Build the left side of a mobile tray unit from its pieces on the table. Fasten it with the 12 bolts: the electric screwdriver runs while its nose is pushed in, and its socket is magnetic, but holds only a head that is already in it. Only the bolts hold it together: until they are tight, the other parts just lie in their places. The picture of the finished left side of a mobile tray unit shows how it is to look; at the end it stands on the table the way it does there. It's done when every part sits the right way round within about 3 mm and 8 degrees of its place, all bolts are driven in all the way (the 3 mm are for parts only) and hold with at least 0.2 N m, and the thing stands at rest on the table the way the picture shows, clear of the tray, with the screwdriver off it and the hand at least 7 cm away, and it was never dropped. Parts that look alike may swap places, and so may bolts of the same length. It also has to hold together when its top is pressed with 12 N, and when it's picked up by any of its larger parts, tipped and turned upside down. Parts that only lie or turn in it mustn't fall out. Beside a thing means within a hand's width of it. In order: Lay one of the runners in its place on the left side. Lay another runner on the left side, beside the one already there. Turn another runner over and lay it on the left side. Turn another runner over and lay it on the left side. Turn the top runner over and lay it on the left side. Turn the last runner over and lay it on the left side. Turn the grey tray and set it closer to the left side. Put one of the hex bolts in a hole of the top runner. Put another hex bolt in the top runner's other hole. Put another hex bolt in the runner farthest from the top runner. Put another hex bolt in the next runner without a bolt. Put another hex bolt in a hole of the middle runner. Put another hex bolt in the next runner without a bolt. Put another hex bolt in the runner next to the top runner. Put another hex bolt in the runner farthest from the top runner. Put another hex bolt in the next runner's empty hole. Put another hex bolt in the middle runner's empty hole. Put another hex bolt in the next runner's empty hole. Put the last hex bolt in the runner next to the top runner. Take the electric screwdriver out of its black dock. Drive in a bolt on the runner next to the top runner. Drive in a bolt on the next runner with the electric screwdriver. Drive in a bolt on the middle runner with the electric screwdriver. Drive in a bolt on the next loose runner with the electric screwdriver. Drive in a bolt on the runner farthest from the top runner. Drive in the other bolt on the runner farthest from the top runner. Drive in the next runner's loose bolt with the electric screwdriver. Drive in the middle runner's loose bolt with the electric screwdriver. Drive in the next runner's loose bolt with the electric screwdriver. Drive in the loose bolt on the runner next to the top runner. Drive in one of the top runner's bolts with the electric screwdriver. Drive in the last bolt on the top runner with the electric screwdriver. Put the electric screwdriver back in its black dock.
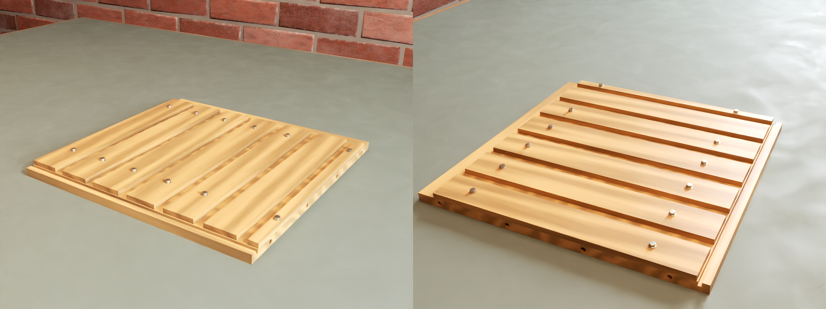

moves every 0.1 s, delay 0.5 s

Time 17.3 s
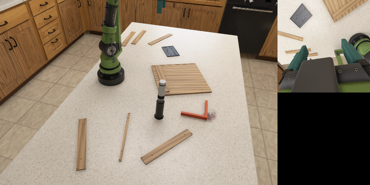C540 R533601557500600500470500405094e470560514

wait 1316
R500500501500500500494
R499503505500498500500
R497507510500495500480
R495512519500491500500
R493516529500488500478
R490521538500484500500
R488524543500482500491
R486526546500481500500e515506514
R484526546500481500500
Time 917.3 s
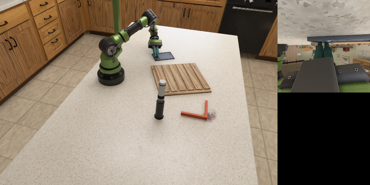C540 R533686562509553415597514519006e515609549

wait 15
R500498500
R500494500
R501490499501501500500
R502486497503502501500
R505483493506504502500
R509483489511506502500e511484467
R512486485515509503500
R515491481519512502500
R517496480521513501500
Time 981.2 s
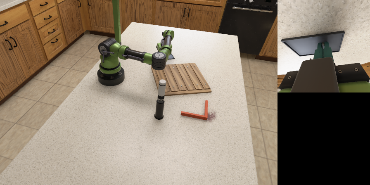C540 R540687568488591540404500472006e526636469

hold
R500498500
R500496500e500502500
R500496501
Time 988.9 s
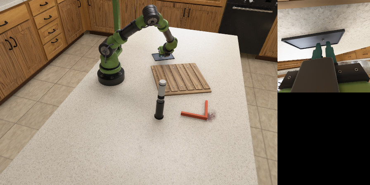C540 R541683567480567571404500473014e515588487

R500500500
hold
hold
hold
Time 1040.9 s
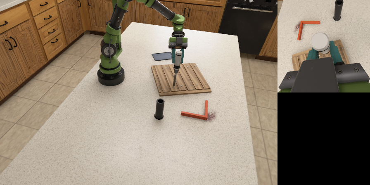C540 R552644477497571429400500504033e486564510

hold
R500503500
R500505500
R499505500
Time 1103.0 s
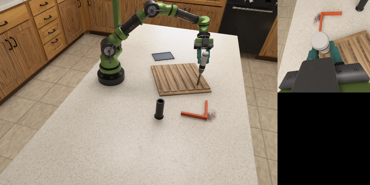C540 R588646482497570429400500504032e515586516

hold
hold
hold
hold
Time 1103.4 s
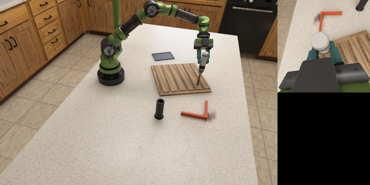C540 R588647482497570429400500504032e515586516

hold
R500506500
hold
hold
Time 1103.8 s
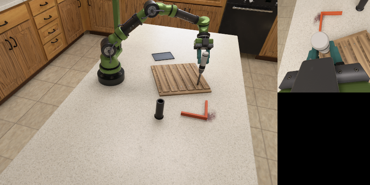C540 R588647482497570429400500504032e515586516

R499506500
hold
hold
R500506500
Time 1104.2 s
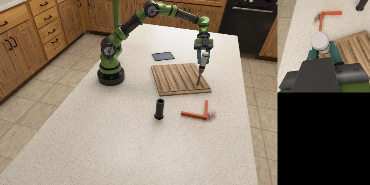C540 R588647482497570429400500504032e515586516

hold
R500506500
hold
R500506500
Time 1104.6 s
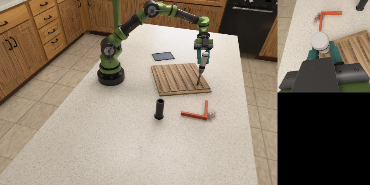C540 R588647482497570429400500504032e515586516

hold
R500507500
hold
hold
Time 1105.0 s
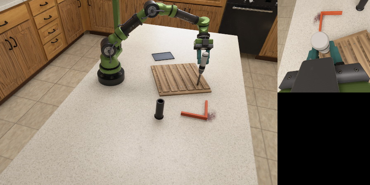C540 R588647482497570429400500504032e515586516

hold
hold
hold
hold
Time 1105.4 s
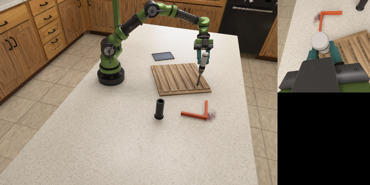C540 R588647482497570429400500504032e516586516

hold
hold
hold
hold
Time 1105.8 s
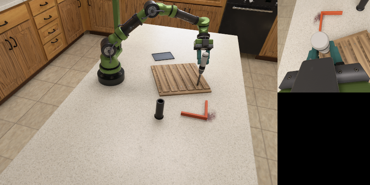C540 R588648482497570429400500503032e515586516

hold
hold
hold
hold
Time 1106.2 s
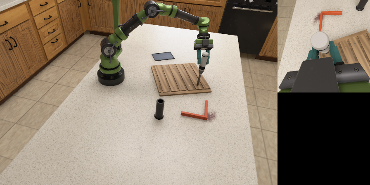C540 R588648482497570429400500504032e516586516

hold
hold
hold
hold
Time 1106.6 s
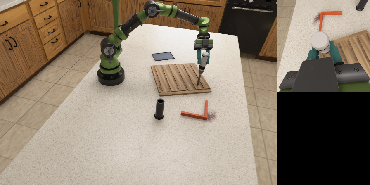C540 R588648482497570429400500504032e516586516

hold
hold
hold
hold
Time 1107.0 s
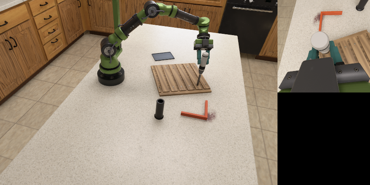C540 R588648482497570429400500504032e516586516

hold
hold
hold
hold
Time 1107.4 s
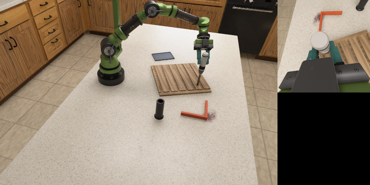C540 R588648482497570429400500504032e516586516

hold
hold
hold
hold
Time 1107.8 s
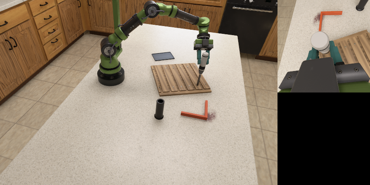C540 R588648482497570429400500504032e516586516

hold
hold
hold
hold
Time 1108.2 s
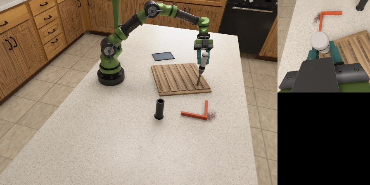C540 R588648482497570429400500504032e516586516

hold
hold
hold
hold
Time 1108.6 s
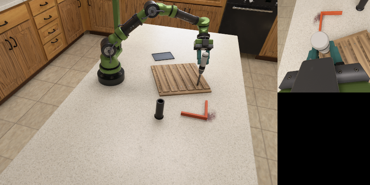C540 R588648482497570429400500504032e516586516

hold
hold
hold
hold
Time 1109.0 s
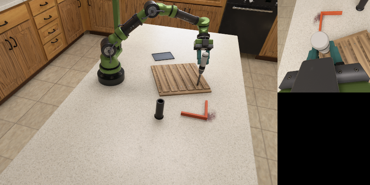C540 R588648482497570429400500504032e516586516

hold
hold
hold
hold
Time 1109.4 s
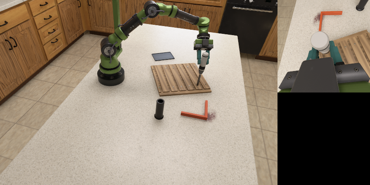C540 R588648482497570429400500504032e516586516

hold
hold
hold
hold
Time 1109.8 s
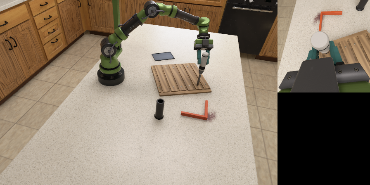C540 R588648482497570429400500504032e516586516

hold
hold
hold
hold
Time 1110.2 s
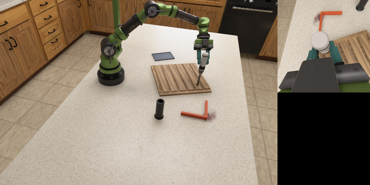C540 R588648482497570429400500504032e516586516

hold
hold
hold
hold
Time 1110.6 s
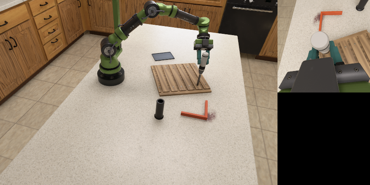C540 R588648482497570429400500504032e516586516

hold
hold
hold
hold
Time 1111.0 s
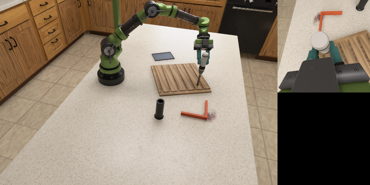C540 R588648482497570429400500504032e516586516

hold
hold
hold
hold
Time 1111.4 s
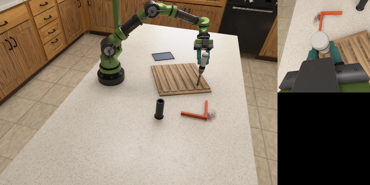C540 R588648482497570429400500504032e516586516

hold
hold
hold
hold
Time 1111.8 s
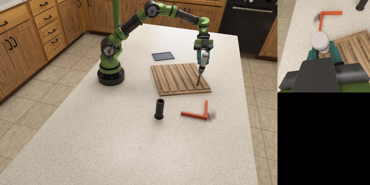C540 R588648482497570429400500504032e516586516

hold
hold
hold
hold
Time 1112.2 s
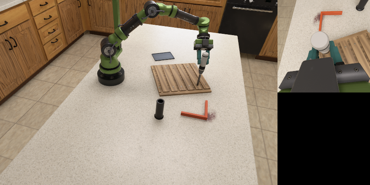C540 R588648482497570429400500504032e516586516

hold
hold
hold
hold
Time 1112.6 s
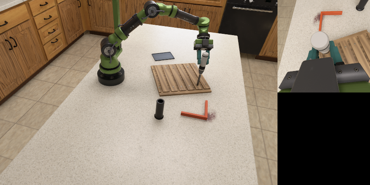C540 R588648482497570429400500504032e516586516

hold
R500503500501499500500
R500499500501498500500
R500496500501497499500
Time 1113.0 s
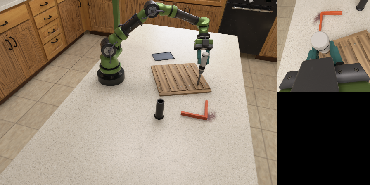C540 R588648482497570429400500504032e516586516

R500496501501497499500
R500495501
R501493501
R501492501
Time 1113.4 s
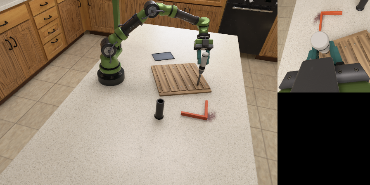C540 R588647482497570429400500503032e515586516

R502493500
R507494501
R515495501499501501500
R522496502499502500500
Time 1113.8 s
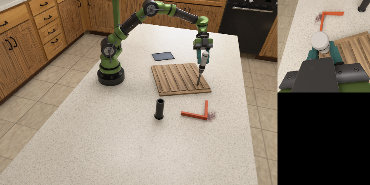C540 R588646482500570429400500500032e514584516

R524498503500503500500
R520500502
R514502501499501500500
R508501500
